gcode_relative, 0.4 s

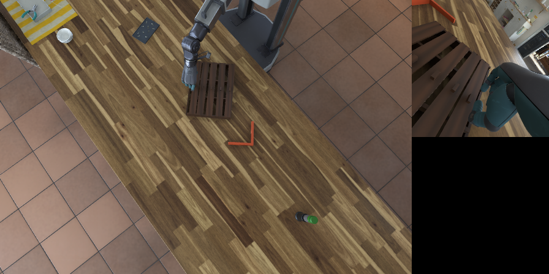R 639 272 78, -2 -1 -100, 71 70 -2, 6, tips 17 30 104, 18 66 105, 6 36 87, -9 32 78, -18 32 70. Base. Camera 926 781 1434, -11 -17 -98, -79 61 -2

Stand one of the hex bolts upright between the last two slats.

G91 G1 X5.9 Y-60.9 Z9.2 A-0.3 B1.3 C0.0 S0.7
M100 (index) 0.3 -2.4 -0.1
